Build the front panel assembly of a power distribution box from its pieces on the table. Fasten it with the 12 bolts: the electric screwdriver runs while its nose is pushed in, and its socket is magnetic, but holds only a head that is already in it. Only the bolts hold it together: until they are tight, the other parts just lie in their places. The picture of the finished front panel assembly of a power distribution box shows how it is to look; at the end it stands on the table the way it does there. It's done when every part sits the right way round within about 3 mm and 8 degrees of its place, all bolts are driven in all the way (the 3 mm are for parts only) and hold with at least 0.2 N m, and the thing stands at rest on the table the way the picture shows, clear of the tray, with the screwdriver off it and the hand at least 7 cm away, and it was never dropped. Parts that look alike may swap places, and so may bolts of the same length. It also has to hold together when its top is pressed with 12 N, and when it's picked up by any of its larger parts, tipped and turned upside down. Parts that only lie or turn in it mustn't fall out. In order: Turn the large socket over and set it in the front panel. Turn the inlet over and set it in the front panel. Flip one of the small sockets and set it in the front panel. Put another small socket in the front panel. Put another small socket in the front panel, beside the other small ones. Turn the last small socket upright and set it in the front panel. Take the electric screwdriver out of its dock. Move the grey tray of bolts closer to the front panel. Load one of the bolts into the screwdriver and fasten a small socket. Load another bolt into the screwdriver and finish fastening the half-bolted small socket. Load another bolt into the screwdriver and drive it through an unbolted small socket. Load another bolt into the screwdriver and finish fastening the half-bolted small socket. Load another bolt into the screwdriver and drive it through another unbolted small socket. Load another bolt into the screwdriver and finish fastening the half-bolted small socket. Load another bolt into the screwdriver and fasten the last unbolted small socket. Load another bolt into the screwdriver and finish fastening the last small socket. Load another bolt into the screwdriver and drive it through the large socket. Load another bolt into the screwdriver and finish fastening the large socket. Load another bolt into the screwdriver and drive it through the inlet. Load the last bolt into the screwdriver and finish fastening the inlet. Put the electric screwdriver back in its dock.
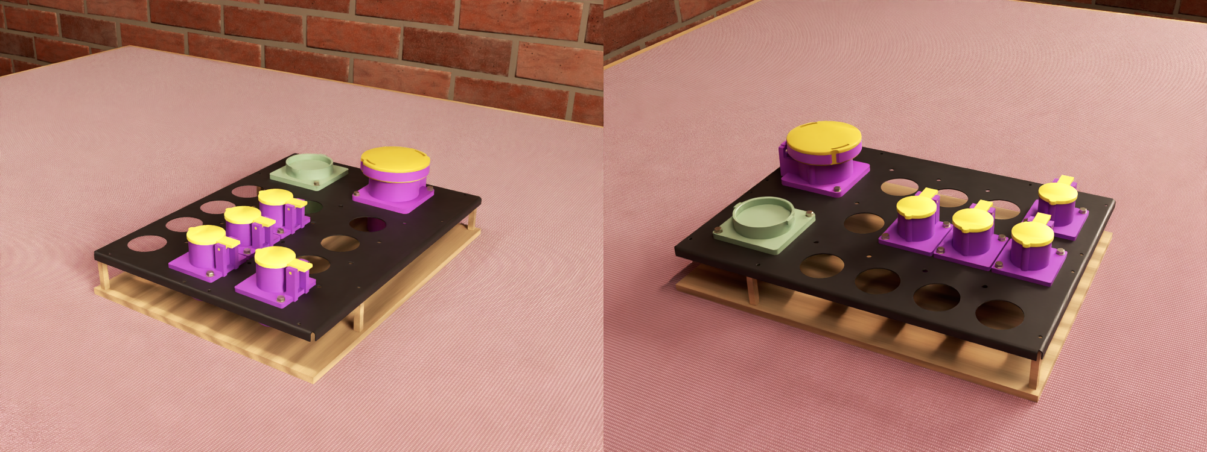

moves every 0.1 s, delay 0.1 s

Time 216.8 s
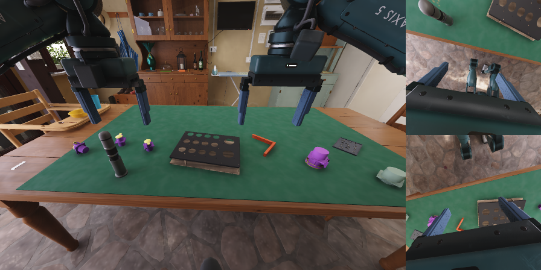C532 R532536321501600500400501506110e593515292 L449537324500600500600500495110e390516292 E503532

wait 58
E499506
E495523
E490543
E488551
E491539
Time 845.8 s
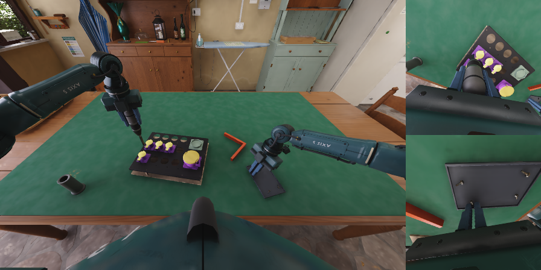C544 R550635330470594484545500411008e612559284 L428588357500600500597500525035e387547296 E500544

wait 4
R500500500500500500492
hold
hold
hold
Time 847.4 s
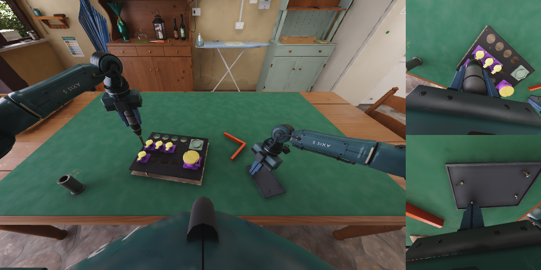C544 R550635330470594484545500411002e612559284 L428588357500600500597500525035e387547296 E500544

R503499501
R504499500
R503499500
R502500499
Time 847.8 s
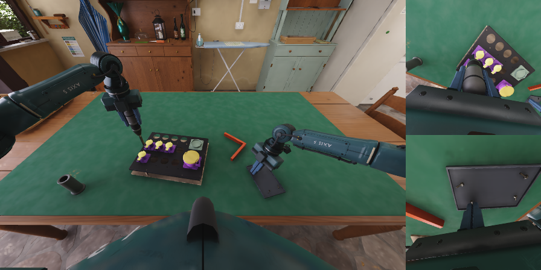C544 R552635330470594485545500411002e612559284 L428588357500600500597500525035e387547296 E500544

R501501500
R501501500
R500500500500500500514
R500500500500500500506
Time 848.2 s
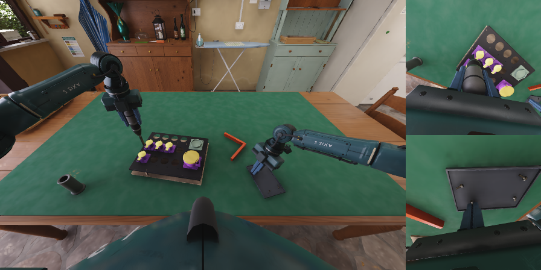C544 R552635330470594484545500411003e612559284 L428588357500600500597500525035e387547296 E500544

hold
R500500500502500497500
R501500500504500492500
R501501500506500489500
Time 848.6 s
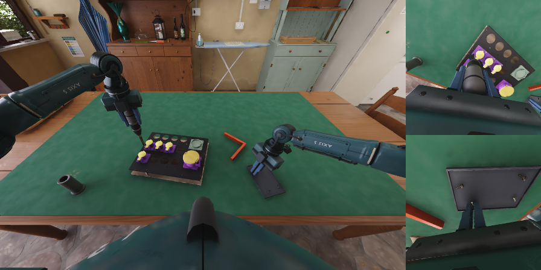C544 R552635330475596487545500411006e612558284 L428588357500600500597500525035e387547296 E500544

R500501500506500488500
R500501499506500488500
R500501500506500488500
R501501500505500491500
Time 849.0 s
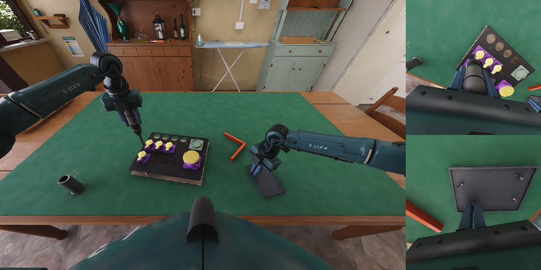C544 R552636330493600496545500411006e610557287 L428588357500600500597500525035e387547296 E500544

R501501500
hold
hold
R499500500500500500494
hold
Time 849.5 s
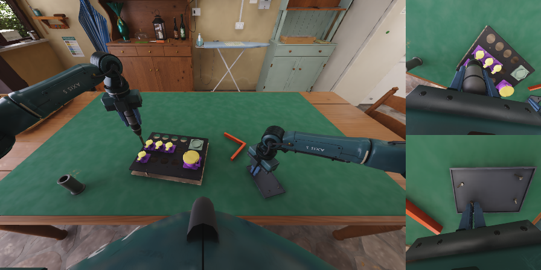C544 R553636330496600498545500411006e610557287 L428588357500600500597500525035e387547296 E500544

hold
hold
hold
hold
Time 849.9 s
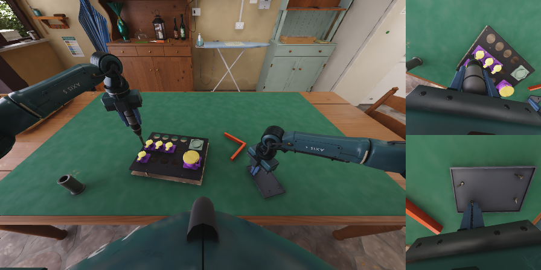C544 R552636330496600498545500411002e610557287 L428588357500600500597500525035e387547296 E500544

hold
hold
hold
hold
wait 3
